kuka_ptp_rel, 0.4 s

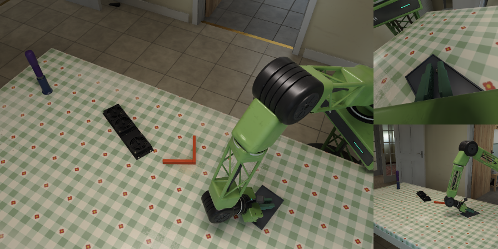R joints -16 58 107 17 79 6, 585 226 20, -90 5 -43, 6 100 -2, 11. Torso joints 605. Base. Camera 1029 597 1084, -19 -60 -78, -95 30 0

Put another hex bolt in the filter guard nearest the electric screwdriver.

PTP_REL {A1 0.00, A2 0.56, A3 -0.03, A4 0.04, A5 -0.50, A6 -0.17}
